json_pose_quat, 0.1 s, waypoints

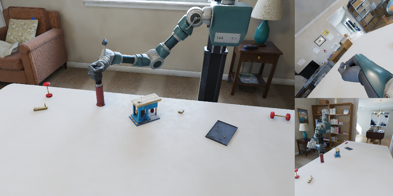R 507 -583 198, 77 63 -11, 64 -77 3, 0, tips 35 65 102, 20 41 65, 5 39 66, -9 33 65, -22 30 63. Base. Camera 1442 -235 662, -85 -12 -51, -15 99 1
{"arm": {"position": [0.507, -0.583, 0.198], "rotation": [0.218, -0.697, -0.261, -0.631], "gripper": 0.000, "thumb": [0.035, 0.065, 0.102], "index": [0.020, 0.041, 0.065], "middle": [0.005, 0.039, 0.066], "ring": [-0.009, 0.033, 0.065], "little": [-0.022, 0.030, 0.063]}, "base": [0.000, 0.000, 0.000]}

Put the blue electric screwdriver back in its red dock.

{"arm": {"position": [0.506, -0.582, 0.198], "rotation": [0.215, -0.695, -0.262, -0.634], "thumb": [0.036, 0.066, 0.102], "index": [0.020, 0.042, 0.066], "middle": [0.005, 0.039, 0.065], "ring": [-0.009, 0.036, 0.061], "little": [-0.022, 0.037, 0.055]}, "base": [0.000, 0.000, -0.001]}
